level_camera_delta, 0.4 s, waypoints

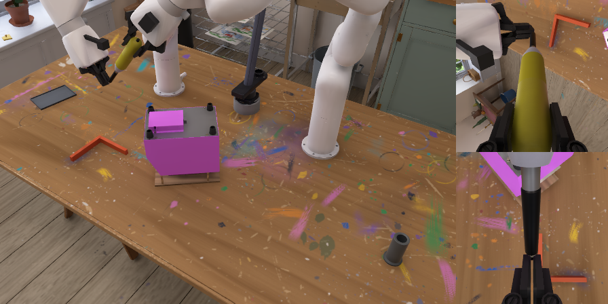R -374 665 1088, 45 84 -29, -55 0 -83, 2. L -239 511 1001, -66 74 9, 68 65 -35, 33. Camera 928, 0 66 75, 100 -1 0

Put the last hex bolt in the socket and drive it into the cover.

R502496498500500500499 L500499500500500500467
